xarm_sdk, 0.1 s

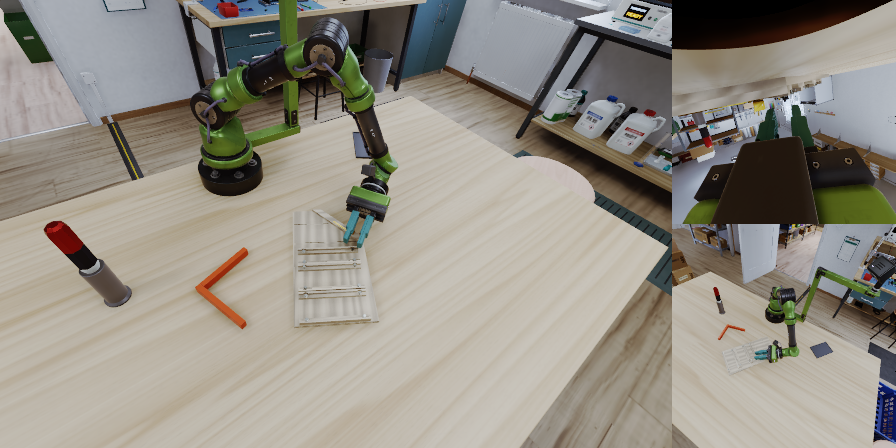R 400 121 51, 51 -80 -31, 85 53 0, 22. Camera 703 -203 584, -50 44 -74, 59 80 8
arm.set_servo_cartesian([400.3, 120.9, 50.6, 179.6, 72.1, 121.9])
arm.set_gripper_position(200)

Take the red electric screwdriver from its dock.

pass
